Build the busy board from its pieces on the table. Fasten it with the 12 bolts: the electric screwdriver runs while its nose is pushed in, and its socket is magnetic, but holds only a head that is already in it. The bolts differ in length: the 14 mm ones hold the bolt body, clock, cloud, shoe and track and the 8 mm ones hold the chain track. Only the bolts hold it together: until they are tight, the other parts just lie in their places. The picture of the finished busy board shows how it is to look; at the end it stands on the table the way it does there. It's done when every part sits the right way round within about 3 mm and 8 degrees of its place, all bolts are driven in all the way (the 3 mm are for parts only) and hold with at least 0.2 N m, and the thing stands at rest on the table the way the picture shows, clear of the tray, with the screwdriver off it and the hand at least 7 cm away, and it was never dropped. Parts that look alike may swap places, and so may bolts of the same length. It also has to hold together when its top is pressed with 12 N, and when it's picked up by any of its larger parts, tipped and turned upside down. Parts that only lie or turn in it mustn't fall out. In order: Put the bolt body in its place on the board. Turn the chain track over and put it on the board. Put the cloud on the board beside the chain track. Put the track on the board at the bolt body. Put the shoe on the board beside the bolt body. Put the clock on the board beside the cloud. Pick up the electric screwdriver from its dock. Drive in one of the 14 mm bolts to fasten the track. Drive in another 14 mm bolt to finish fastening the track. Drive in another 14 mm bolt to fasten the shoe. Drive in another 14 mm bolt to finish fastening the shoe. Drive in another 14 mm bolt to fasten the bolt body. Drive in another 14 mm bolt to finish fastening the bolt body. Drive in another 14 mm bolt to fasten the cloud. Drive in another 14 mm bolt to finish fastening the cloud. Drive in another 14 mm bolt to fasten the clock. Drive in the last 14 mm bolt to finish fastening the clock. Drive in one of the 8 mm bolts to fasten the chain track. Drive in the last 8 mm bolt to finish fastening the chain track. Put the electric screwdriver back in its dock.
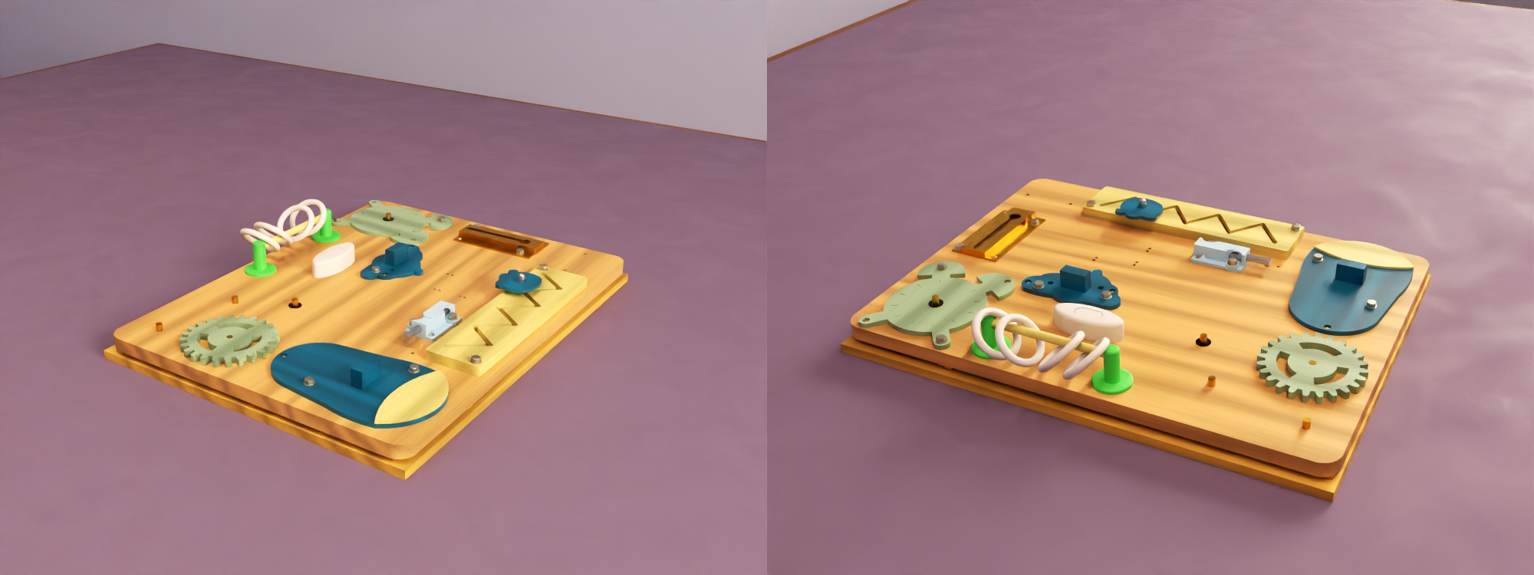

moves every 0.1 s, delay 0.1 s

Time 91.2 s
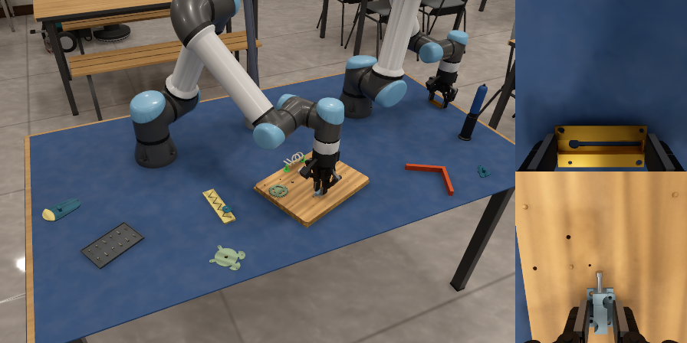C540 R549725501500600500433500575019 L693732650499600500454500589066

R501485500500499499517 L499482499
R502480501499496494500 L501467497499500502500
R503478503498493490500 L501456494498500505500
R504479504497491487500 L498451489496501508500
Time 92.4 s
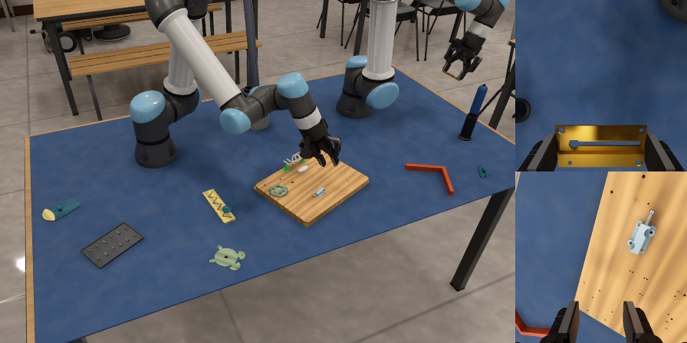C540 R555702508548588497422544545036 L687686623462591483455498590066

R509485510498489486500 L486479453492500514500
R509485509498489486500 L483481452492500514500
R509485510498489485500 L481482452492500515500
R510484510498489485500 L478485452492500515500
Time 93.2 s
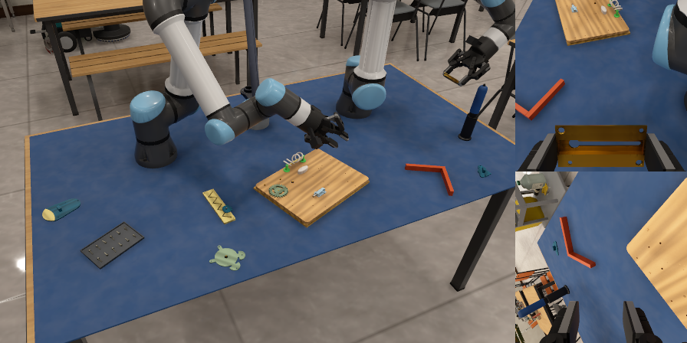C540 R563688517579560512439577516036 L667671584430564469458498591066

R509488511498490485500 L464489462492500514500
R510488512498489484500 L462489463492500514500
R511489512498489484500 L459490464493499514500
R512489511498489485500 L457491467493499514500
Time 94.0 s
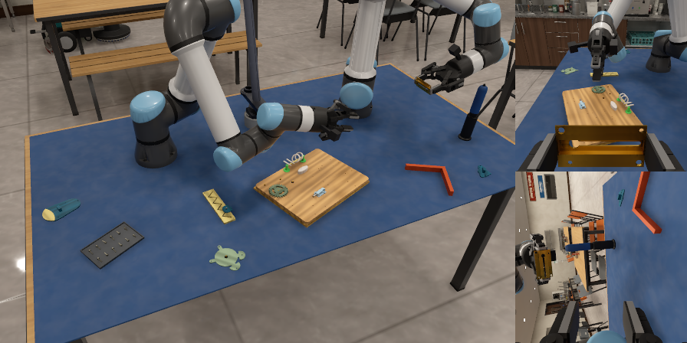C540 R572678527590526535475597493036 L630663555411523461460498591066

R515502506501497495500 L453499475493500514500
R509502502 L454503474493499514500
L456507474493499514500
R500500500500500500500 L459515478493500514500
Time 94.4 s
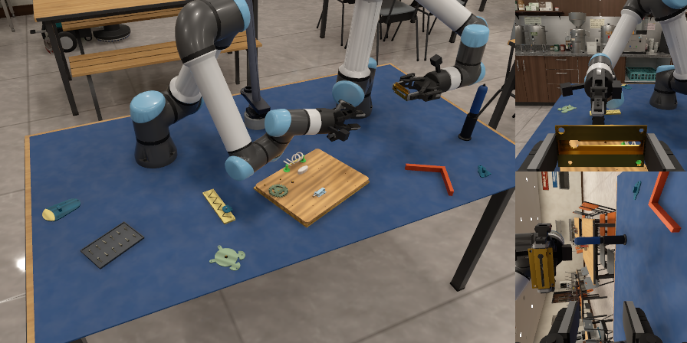C540 R577678529590520538481598492036 L609663544408501460460499592066

L462524481494500513500
L469532484495500511500
L478535488497500507500
R501500500 L488531492499499504500
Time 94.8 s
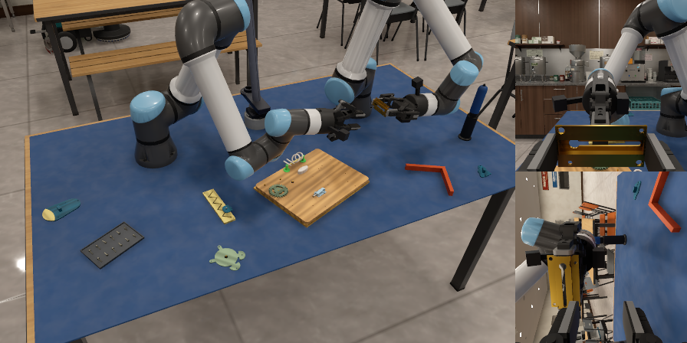C540 R577679529590521538481598492036 L594674537410481462461500592066

L495522496
R500500500 L498511498500500500500
hold
hold
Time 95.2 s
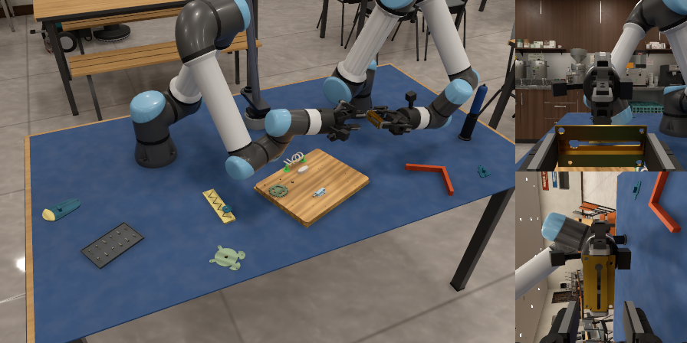C540 R577679529590521538481598492036 L592682535410479461461499592066

L500501500
hold
L500500500
hold
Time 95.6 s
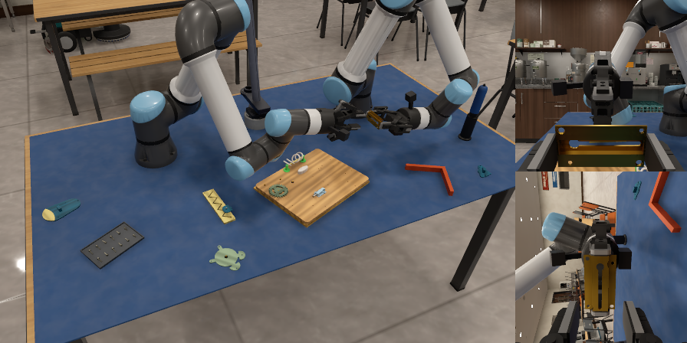C540 R577678529590521538481598492036 L592682535410479461460499592066

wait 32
R505500501
R512501504
R518503507500501500500
R521504508
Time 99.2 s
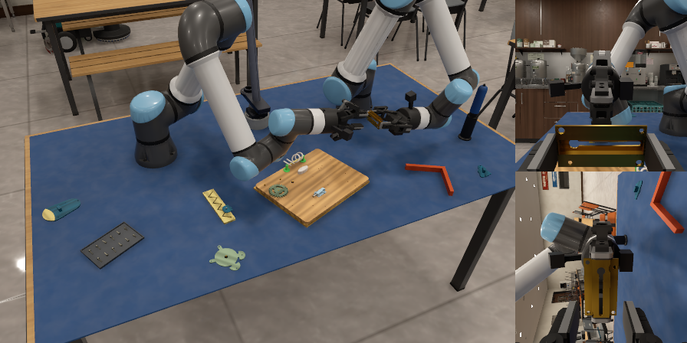C540 R581679530590521538481598492036 L592682535410479461461499592066

R518504508
R513503506
R508502504
R504502502
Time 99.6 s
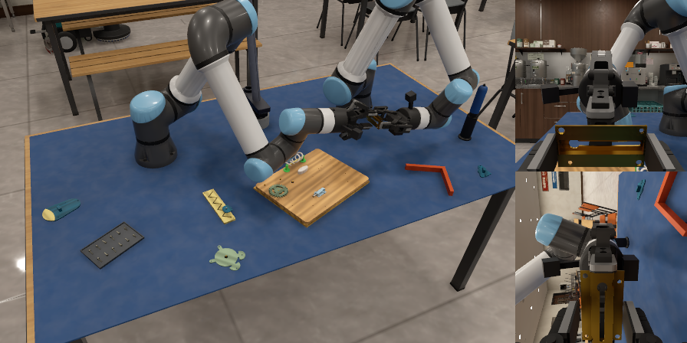C540 R588681533590521538481598492036 L592682535410479461460499592066

R502501501
hold
hold
R500500500501500500464
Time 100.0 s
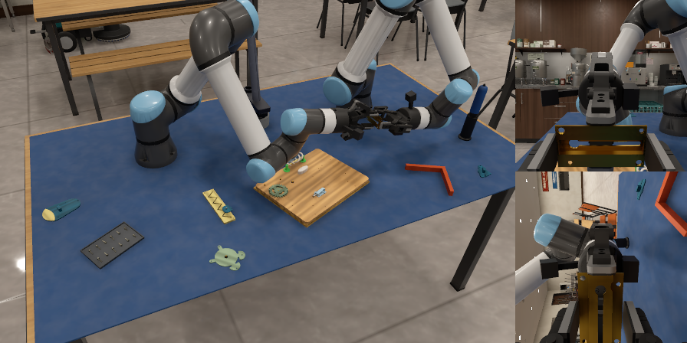C540 R589681533590521537481598492036 L592682535410479461460499592066

hold
R500500500500500500500
hold
hold
hold
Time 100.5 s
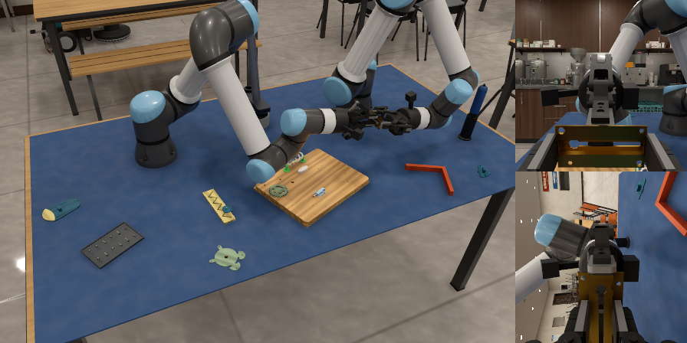C540 R589681533590520538481598493018 L592682535410479461461500592066

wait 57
L499500500500500500518
hold
hold
hold
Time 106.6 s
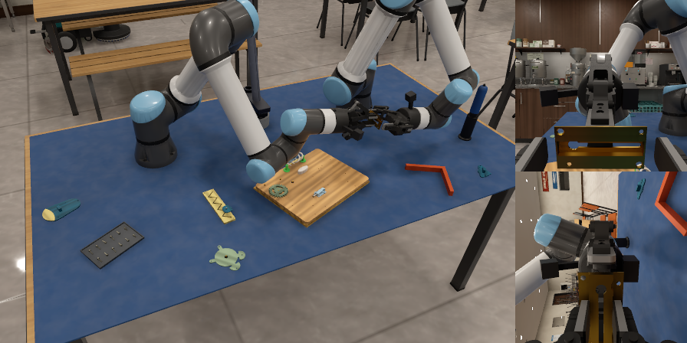C540 R589681534590520538481598493018 L592682535410479462461499592085

hold
hold
R498499499 L503500500
R491498496 L508501503
R484497493499500502500 L515500505501500499460
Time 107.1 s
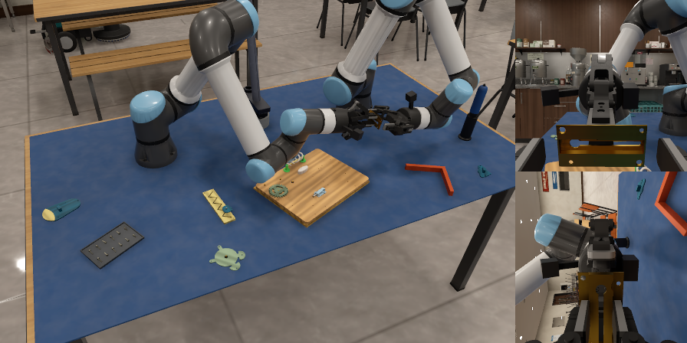C540 R587680533590520537481598492018 L593682535410479461461500592084

R480501492496499506500 L523491506503499497460
R480506493493497510500 L529484506505497495460
R485512496491496514500 L531486504509496491479
R490516499489496517500 L532492502513495489500
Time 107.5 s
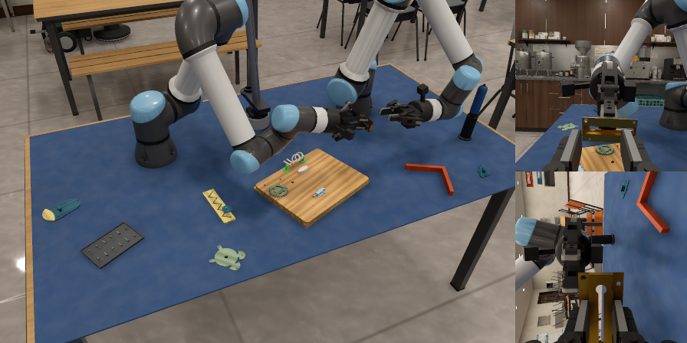C540 R580682530587531538472595486018 L603678538410486458458496591022

R492518502489497517500 L532497500514494488500
R493519502489497517500 L532501499513494488500
R495519502489497517500 L533504499513494488500
R496519503489496517500 L534507499514493487500
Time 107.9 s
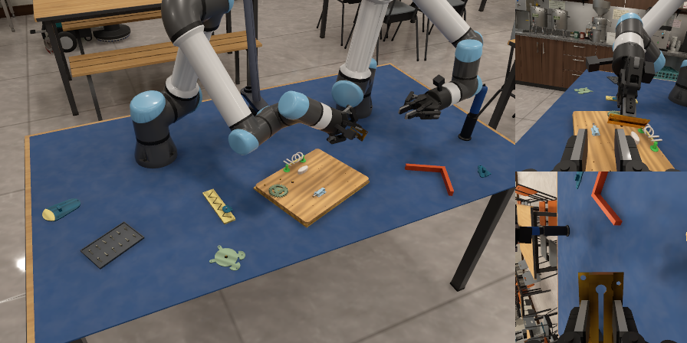C540 R577692531572560536449580468018 L620677537415514450448486584022

R495520503489496517500 L533509499514494487500
R495519502489497516500 L533509498513494487500
R496519501488497516500 L533510497513494488500
R497519502489496516500 L533510497514493487500
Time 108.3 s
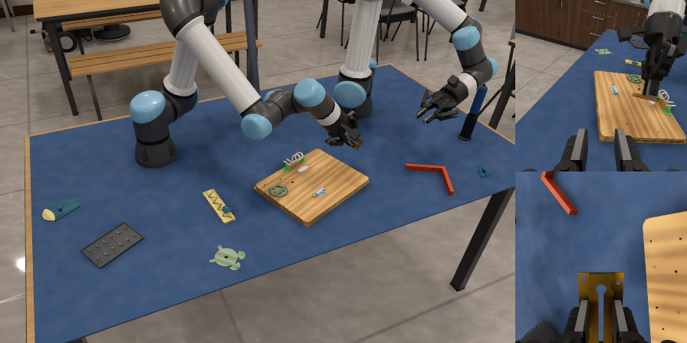C540 R575699532555578530436562455018 L632681537423536448439482577022

R496519502489496516500 L532511498514493487500
R496518502489497516500 L531511499513493487500
R497518502489497516500 L531512499513494487500
R497518501489496515500 L530512498514494487500
